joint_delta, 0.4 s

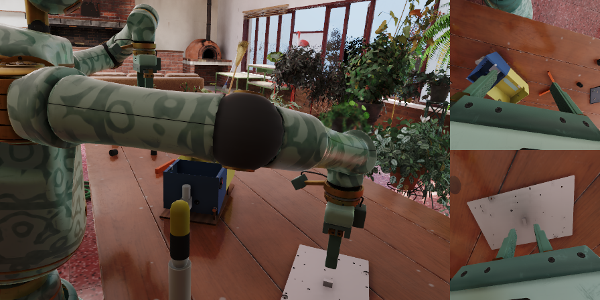R joints 102 45 -108 71 -109 87 -135, 595 -345 77, 0 1 -100, 70 71 0, 36. L joints 111 57 -67 133 -117 138 -151, 344 226 308, 0 0 -100, 0 100 0, 110. Torso joints 255. Base. Camera 159 -786 459, 39 87 -29, 92 -39 4

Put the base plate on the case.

R490495501486500489500500 B500500500
